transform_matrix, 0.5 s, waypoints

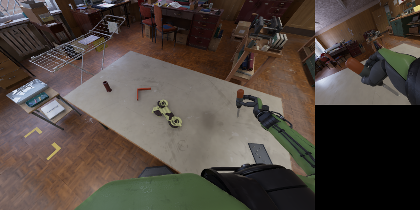R 510 -588 949, 77 40 -50, 50 -86 9, 28, tips 16 25 124, 25 68 126, 7 68 126, -10 43 56. Base. Head -5 54. Camera 124 -7 1487, 59 -5 -81, -9 -100 0
matrix: 0.398 0.503 0.768 0.510 0.321 -0.860 0.397 -0.588 0.860 0.088 -0.503 0.949; gripper: 0.028; thumb: 0.016 0.025 0.124; index: 0.025 0.068 0.126; middle: 0.007 0.068 0.126; ring: -0.010 0.043 0.056
base: 0.000 0.000 0.000
head: -0.086 0.941

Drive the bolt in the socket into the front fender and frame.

matrix: 0.175 0.634 0.753 0.494 0.151 -0.773 0.616 -0.572 0.973 0.006 -0.232 0.966; gripper: 0.013; thumb: 0.020 0.054 0.114; index: 0.023 0.053 0.121; middle: 0.006 0.052 0.119
